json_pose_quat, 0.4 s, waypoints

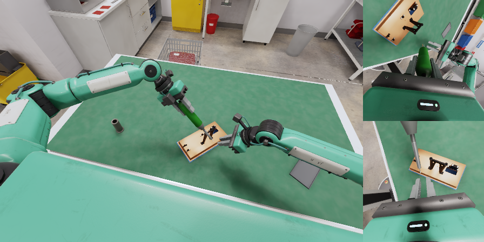R 467 -84 174, 13 59 -80, 98 -21 0, 15. L 501 83 301, -13 -68 -73, 1 -73 68, 33. Base. Camera 127 17 773, 56 13 -82, 23 -97 0
{"right": {"position": [0.467, -0.084, 0.174], "rotation": [0.200, -0.738, -0.595, -0.246], "gripper": 0.015}, "left": {"position": [0.501, 0.083, 0.301], "rotation": [0.365, 0.929, -0.020, -0.062], "gripper": 0.033}, "base": [0.000, 0.000, 0.000]}

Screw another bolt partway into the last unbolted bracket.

{"right": {"position": [0.475, -0.170, 0.168], "rotation": [0.192, -0.839, -0.467, -0.200], "gripper": 0.013}, "left": {"position": [0.506, 0.083, 0.299], "rotation": [0.165, 0.984, 0.020, -0.067], "gripper": 0.023}}
